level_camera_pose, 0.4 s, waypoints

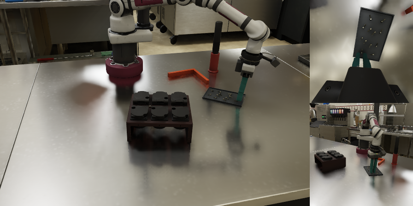R 317 503 906, -8 100 1, 33 1 95, 9. Camera 531, 0 51 86, 100 -1 0
R579626477492600501533501595009

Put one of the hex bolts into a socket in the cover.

R579629477492600502536501593010
